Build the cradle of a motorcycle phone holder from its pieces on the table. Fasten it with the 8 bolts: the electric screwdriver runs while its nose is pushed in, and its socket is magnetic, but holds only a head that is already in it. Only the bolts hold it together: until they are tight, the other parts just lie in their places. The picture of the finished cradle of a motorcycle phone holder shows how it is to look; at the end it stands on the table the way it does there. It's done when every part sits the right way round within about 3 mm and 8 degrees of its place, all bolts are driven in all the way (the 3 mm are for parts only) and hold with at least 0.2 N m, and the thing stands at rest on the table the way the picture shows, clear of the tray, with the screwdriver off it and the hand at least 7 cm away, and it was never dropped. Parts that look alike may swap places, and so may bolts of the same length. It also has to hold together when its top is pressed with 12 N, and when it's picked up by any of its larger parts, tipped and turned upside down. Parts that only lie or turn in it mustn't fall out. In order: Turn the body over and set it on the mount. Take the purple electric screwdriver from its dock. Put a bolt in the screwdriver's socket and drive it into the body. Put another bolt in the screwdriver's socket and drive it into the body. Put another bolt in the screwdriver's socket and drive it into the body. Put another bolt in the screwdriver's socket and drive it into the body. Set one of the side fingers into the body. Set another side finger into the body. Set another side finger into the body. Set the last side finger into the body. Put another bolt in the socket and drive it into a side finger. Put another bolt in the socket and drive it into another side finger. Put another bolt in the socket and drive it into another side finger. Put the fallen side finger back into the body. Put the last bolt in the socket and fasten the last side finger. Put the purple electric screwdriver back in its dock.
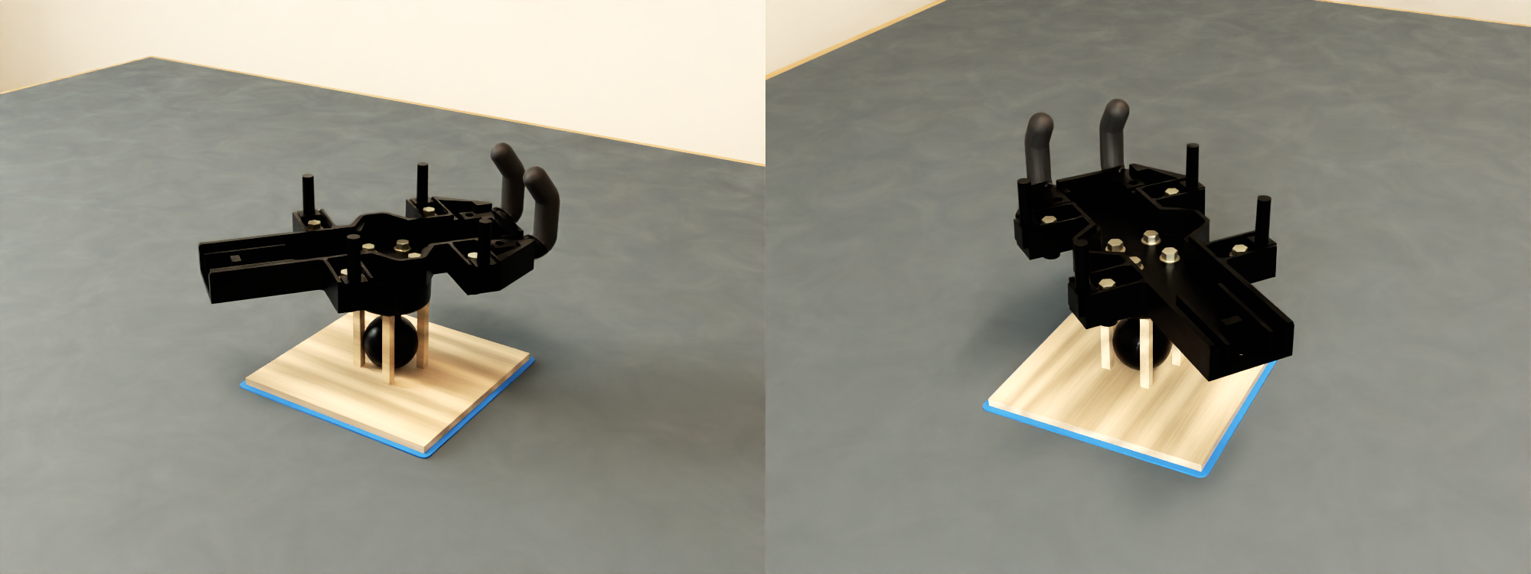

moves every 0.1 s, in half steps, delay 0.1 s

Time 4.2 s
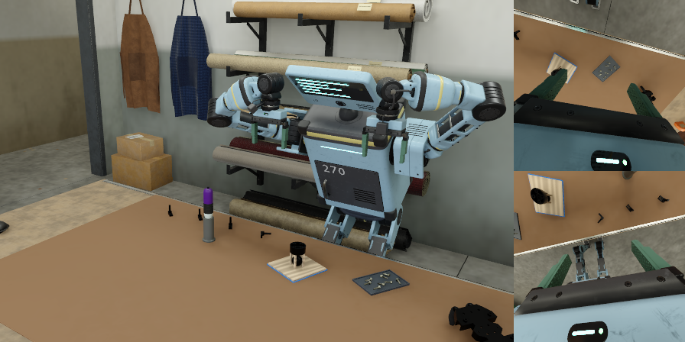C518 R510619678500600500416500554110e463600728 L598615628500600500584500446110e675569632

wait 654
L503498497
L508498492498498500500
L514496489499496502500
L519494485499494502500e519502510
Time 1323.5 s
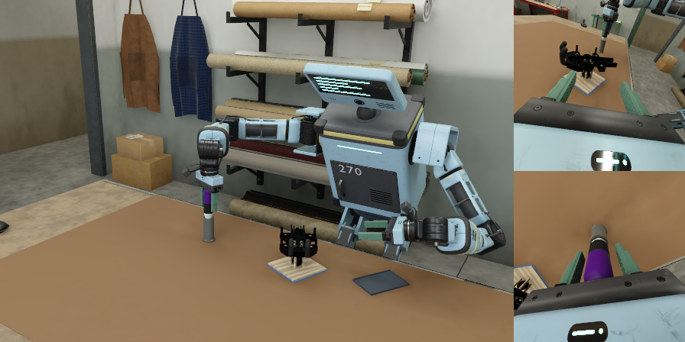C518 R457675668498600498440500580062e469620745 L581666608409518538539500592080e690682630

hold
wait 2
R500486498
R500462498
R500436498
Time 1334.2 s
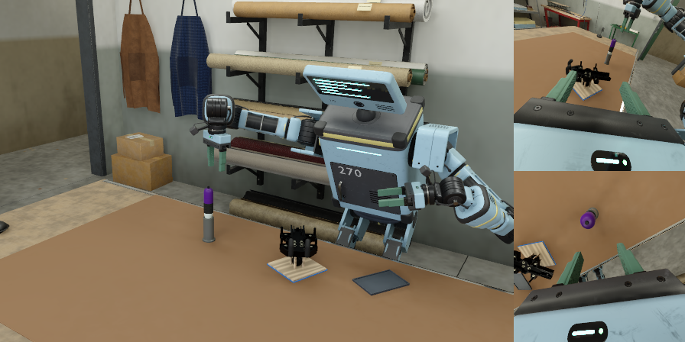C518 R463640678498600499440500580062e470609752 L594642615404518519519500598080e708671631

hold
hold
hold
hold
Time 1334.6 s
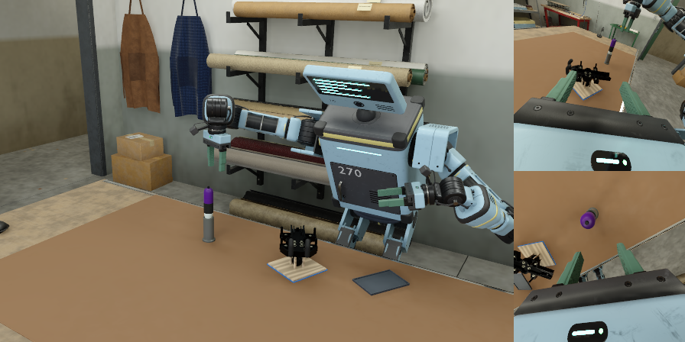C518 R463640678498600499440500580062e470609752 L594642615404519519519500598080e709671631

hold
hold
hold
hold
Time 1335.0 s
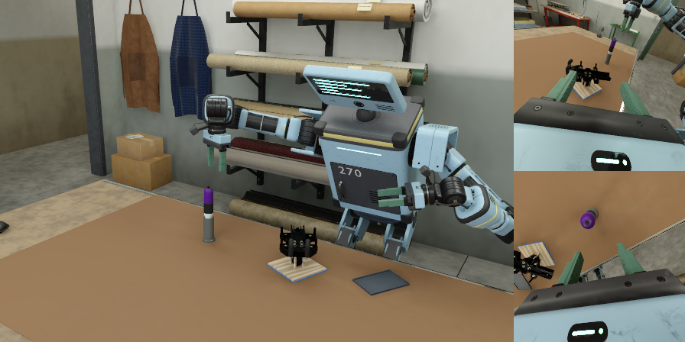C518 R463640678498600499440500580062e470609752 L594642615404519519519500598080e709671631

done
